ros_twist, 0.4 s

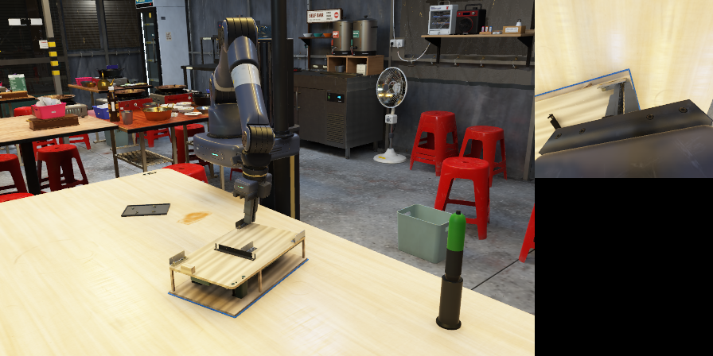R 307 463 847, 6 -15 -99, -95 -32 -1, 6. Base. Camera 1018 1475 1332, -58 -76 -29, -79 61 -3

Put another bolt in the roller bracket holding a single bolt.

twist: {linear: {x: -0.001, y: -0.003, z: -0.007}, angular: {x: 0.00, y: 0.00, z: 0.00}}
gripper: {position: 0.000}
cmd_vel: {linear: {x: 0.000, y: 0.000}, angular: {z: 0.000}}
